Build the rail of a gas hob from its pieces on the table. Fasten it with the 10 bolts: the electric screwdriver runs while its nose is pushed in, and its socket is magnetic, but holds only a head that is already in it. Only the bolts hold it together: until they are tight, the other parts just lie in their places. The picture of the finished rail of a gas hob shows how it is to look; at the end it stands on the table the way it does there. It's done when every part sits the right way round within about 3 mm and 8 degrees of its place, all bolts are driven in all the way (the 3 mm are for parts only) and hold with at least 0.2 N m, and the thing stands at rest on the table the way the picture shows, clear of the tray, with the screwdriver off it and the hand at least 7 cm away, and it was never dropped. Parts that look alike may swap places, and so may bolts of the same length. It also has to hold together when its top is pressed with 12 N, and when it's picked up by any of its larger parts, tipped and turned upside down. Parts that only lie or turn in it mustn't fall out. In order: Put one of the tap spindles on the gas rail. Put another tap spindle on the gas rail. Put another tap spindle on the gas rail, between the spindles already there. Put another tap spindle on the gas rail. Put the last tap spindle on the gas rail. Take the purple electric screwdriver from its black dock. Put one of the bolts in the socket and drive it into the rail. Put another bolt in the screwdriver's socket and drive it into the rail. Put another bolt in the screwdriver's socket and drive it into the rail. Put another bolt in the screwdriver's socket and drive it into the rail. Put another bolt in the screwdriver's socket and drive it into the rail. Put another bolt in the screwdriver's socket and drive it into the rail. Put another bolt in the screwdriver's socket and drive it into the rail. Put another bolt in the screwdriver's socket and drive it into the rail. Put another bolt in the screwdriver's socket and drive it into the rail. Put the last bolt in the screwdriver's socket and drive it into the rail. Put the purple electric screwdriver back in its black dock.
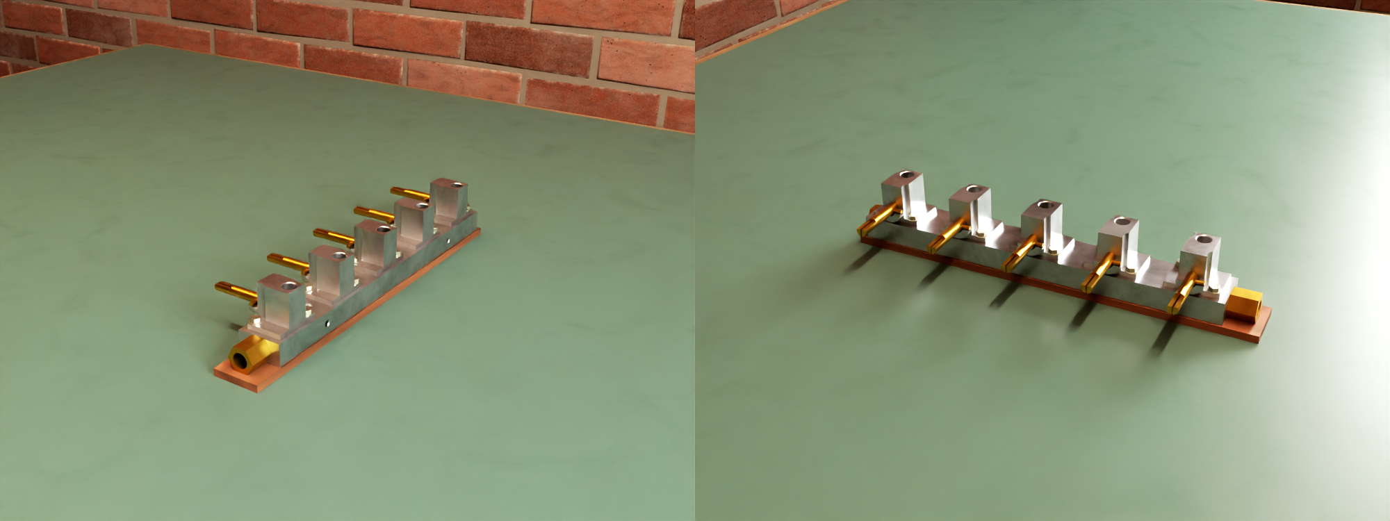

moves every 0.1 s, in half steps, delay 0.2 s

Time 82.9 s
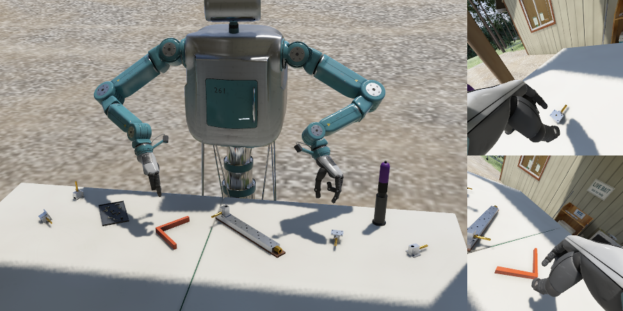C526 R427737677516598490515488402018t515523624i515570625m507544574e374680763 L574738657480593468418502557029t515484624i515422625m506456574e619672730

R460494507492516514500 L533578485479460512500
R481500504495508508500 L523560489483468510500
L514540492489478504500e476528498
L507520496494488501500
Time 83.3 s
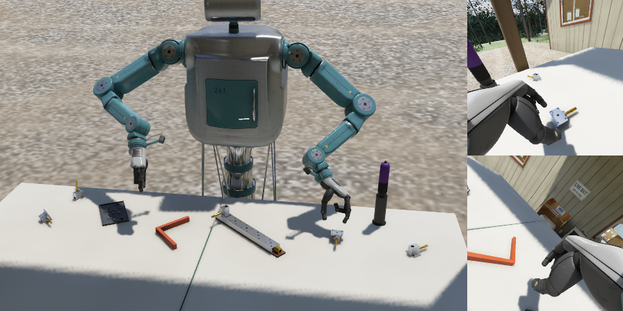C526 R414734679501598480502480402018t515523624i515570625m507544574e372678772 L582755652484585449404500529034t515487624i515420625m506456574e612685731

R500500500
hold
hold
hold
hold
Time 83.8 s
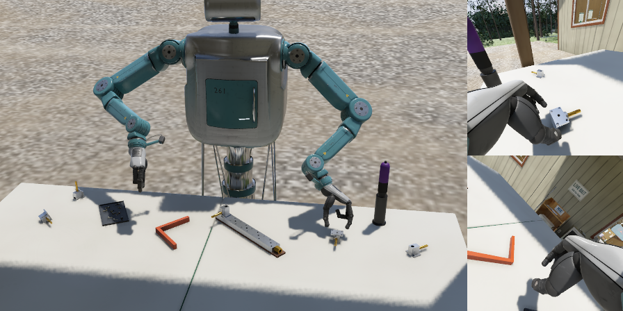C526 R414734679500598480501480402018t515523624i515570625m507544574e372678772 L583758651487582445402500522034t515487624i515420625m506456574e609689731

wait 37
L500502500
L499510494
L497518488499502498500
L496524481
L496528477
L498522480
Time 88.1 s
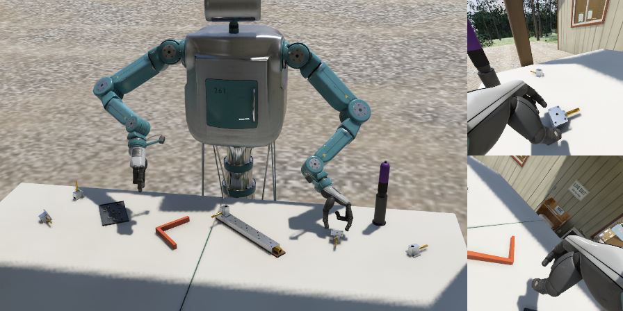C526 R414734679500598480501480402018t515523624i515570625m507544574e372678772 L583760650487582445403500523034t515487624i515420625m506456574e607690731

L498514489502500499500
L499510494
L500508496
hold
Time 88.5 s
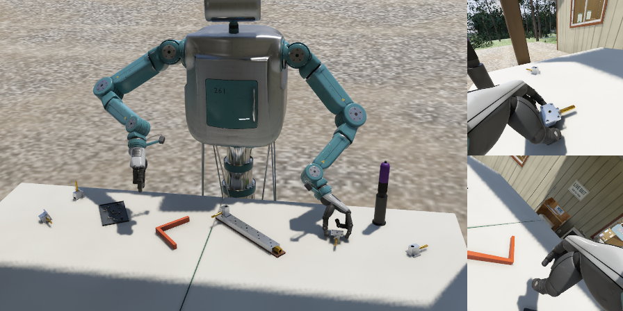C526 R414734679500598480501480402018t515523624i515570625m507544574e372678772 L582765646488583445403501523034t515487625i515420625m506456574e603693729

hold
L500500500t500497500i500503501
Lt500494500i500505501
Li500505500
